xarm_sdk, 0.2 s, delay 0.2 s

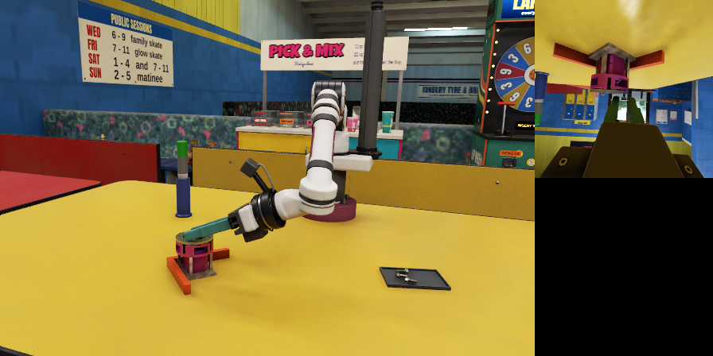R 527 -152 92, 1 -92 -39, 100 0 3, 17. Camera 1145 195 340, -93 -31 -20, -32 95 2
arm.set_servo_cartesian([527.1, -152.1, 91.7, 176.1, 67.3, 86.5])
arm.set_gripper_position(179)

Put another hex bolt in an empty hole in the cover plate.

arm.set_servo_cartesian([517.3, -103.3, 105.3, 181.8, 56.4, 94.9])
arm.set_gripper_position(221)
